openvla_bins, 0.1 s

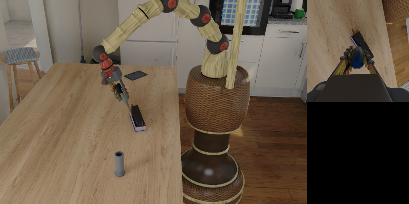R -161 -33 1638, 33 71 62, 92 -9 -38, 29. Base. Camera 944, 1 -87 -49

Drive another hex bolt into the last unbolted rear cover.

125 125 126 129 130 125 28 128 128 128
